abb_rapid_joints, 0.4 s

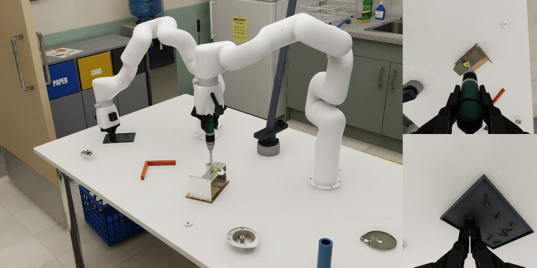R joints -13 24 -30 124 27 44 25, 406 -628 30, 0 15 -99, -100 -3 0, 2. L joints 26 -7 12 114 2 73 106, 406 56 291, -1 0 -100, 93 -36 -1, 33. Camera 1446 1161 953, -61 -67 -42, -73 69 -5
T_ROB_R: MoveAbsJ [-13.2,24.2,-30.2,124.2,26.8,44.2,25.1], vmax, fine, tool0;
T_ROB_R: g_MoveTo 1.8;
T_ROB_L: MoveAbsJ [25.7,-7.1,11.8,114.1,1.8,73.3,106.1], vmax, fine, tool0;
T_ROB_L: g_MoveTo 32.8;

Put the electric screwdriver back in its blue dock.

T_ROB_R: MoveAbsJ [-13.3,24.3,-30.1,124.2,27.0,44.2,25.0], vmax, fine, tool0;
T_ROB_R: g_MoveTo 0.0;
T_ROB_L: MoveAbsJ [25.7,-7.2,11.8,113.4,1.6,74.0,106.1], vmax, fine, tool0;
T_ROB_L: g_MoveTo 0.0;
